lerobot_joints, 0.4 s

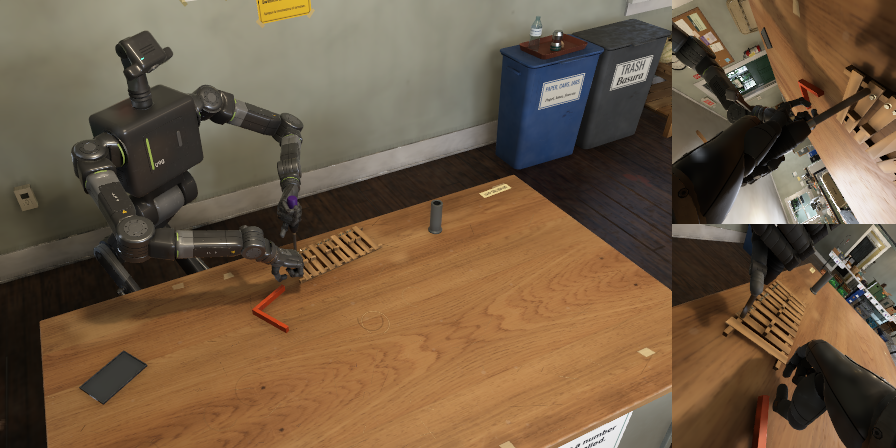R joints 75 22 -91 71 92 -43 -26, 547 -9 803, 0 0 -100, 37 93 0, 3, tips 18 34 106, 18 60 108, 6 43 75, -10 40 66, -21 39 59. L joints 38 51 -53 114 -131 20 106, 520 108 918, 94 -16 -30, 19 98 7, 0, tips 63 -97 79, 21 -29 72, 5 -27 62, -12 -25 57, -29 -45 74. Torso joints 281. Base. Camera 1502 -984 2001, -50 63 -59, 81 59 -5
{"right_j1.pos": 75.3, "right_j2.pos": 22.0, "right_j3.pos": -91.0, "right_j4.pos": 71.2, "right_j5.pos": 92.1, "right_j6.pos": -43.0, "right_j7.pos": -25.7, "right_grip.pos": 3, "right_thumb_x.pos": 17.7, "right_thumb_y.pos": 33.6, "right_thumb_z.pos": 106.4, "right_index_x.pos": 18.0, "right_index_y.pos": 60.1, "right_index_z.pos": 108.0, "right_middle_x.pos": 6.1, "right_middle_y.pos": 43.2, "right_middle_z.pos": 74.6, "right_ring_x.pos": -9.8, "right_ring_y.pos": 40.1, "right_ring_z.pos": 66.0, "right_little_x.pos": -21.4, "right_little_y.pos": 39.1, "right_little_z.pos": 59.4, "left_j1.pos": 38.5, "left_j2.pos": 50.8, "left_j3.pos": -53.5, "left_j4.pos": 114.4, "left_j5.pos": -130.8, "left_j6.pos": 20.3, "left_j7.pos": 106.5, "left_grip.pos": 0, "left_thumb_x.pos": 63.2, "left_thumb_y.pos": -97.2, "left_thumb_z.pos": 78.6, "left_index_x.pos": 20.6, "left_index_y.pos": -28.8, "left_index_z.pos": 72.5, "left_middle_x.pos": 4.9, "left_middle_y.pos": -26.6, "left_middle_z.pos": 61.9, "left_ring_x.pos": -11.8, "left_ring_y.pos": -25.3, "left_ring_z.pos": 56.5, "left_little_x.pos": -28.9, "left_little_y.pos": -45.4, "left_little_z.pos": 73.6, "t1.pos": 280.9, "forward.pos": 0.0, "left.pos": 0.0, "turn_left.pos": 0.0}

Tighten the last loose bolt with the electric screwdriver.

{"right_j1.pos": 75.4, "right_j2.pos": 22.0, "right_j3.pos": -91.0, "right_j4.pos": 71.3, "right_j5.pos": 92.1, "right_j6.pos": -43.0, "right_j7.pos": -25.6, "right_grip.pos": 3, "right_thumb_x.pos": 17.9, "right_thumb_y.pos": 33.7, "right_thumb_z.pos": 105.7, "right_index_x.pos": 17.9, "right_index_y.pos": 60.5, "right_index_z.pos": 108.1, "right_middle_x.pos": 6.0, "right_middle_y.pos": 43.2, "right_middle_z.pos": 74.7, "right_ring_x.pos": -9.8, "right_ring_y.pos": 40.1, "right_ring_z.pos": 65.2, "right_little_x.pos": -21.3, "right_little_y.pos": 39.2, "right_little_z.pos": 59.5, "left_j1.pos": 35.9, "left_j2.pos": 51.2, "left_j3.pos": -51.9, "left_j4.pos": 115.5, "left_j5.pos": -133.2, "left_j6.pos": 19.3, "left_j7.pos": 106.6, "left_grip.pos": 0, "left_thumb_x.pos": 64.2, "left_thumb_y.pos": -96.0, "left_thumb_z.pos": 79.8, "left_index_x.pos": 21.6, "left_index_y.pos": -28.9, "left_index_z.pos": 68.5, "left_middle_x.pos": 5.4, "left_middle_y.pos": -28.0, "left_middle_z.pos": 61.1, "left_ring_x.pos": -11.4, "left_ring_y.pos": -26.1, "left_ring_z.pos": 54.5, "left_little_x.pos": -28.9, "left_little_y.pos": -45.1, "left_little_z.pos": 74.0, "t1.pos": 280.3, "forward.pos": -0.1, "left.pos": -0.1, "turn_left.pos": 0.0}
